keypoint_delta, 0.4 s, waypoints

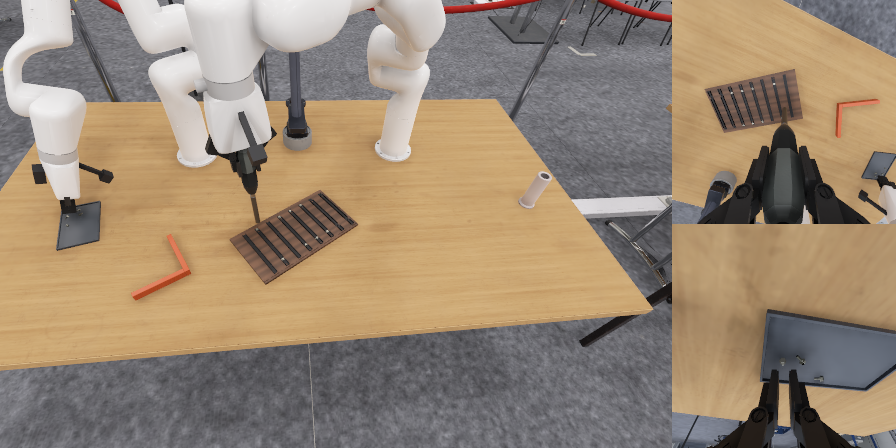R -679 714 635, -27 95 -18, 53 0 -85, 10. L -149 441 520, 1 100 2, -88 2 -48, 30. Camera 1514, 4 77 64, 100 -6 0

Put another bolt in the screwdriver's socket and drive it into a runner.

R501504501500500500500500500 L499499501528500512476501484
